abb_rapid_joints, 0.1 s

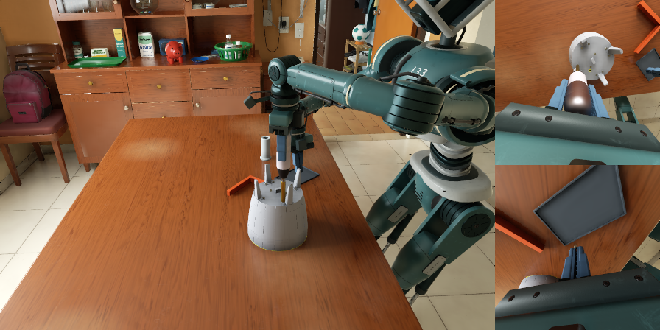R joints 44 42 -60 110 -111 88 128, 389 -138 66, -8 23 -97, -94 -33 0, 2. L joints 109 38 -100 93 -74 92 31, 484 175 295, -1 0 -100, -38 -93 0, 36. Torso joints 395. Base. Camera 595 1004 716, -2 -88 -48, -100 3 -3
T_ROB_R: MoveAbsJ [44.1,42.3,-59.9,109.5,-110.8,87.6,127.5], vmax, fine, tool0;
T_ROB_R: g_MoveTo 1.7;
T_ROB_L: MoveAbsJ [109.0,38.1,-99.7,92.6,-74.3,92.1,31.3], vmax, fine, tool0;
T_ROB_L: g_MoveTo 35.9;
Set_torso [394.8];
Set_base [0.0,0.0,0.0];

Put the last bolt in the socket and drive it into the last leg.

T_ROB_R: MoveAbsJ [49.7,37.5,-63.4,107.2,-110.5,93.3,116.8], vmax, fine, tool0;
T_ROB_R: g_MoveTo 0.4;
T_ROB_L: MoveAbsJ [109.0,38.2,-99.7,92.8,-74.6,91.8,31.4], vmax, fine, tool0;
T_ROB_L: g_MoveTo 0.4;
